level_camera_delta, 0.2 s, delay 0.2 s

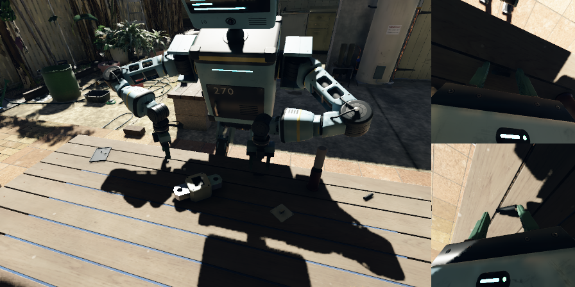R -260 649 909, 1 100 -1, 42 -1 -91, 60. L 162 659 795, 1 100 0, 99 -1 -16, 57. Base. Camera 690, -2 55 83, 100 4 0

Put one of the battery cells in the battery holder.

R500500500 L497511479 B500500500
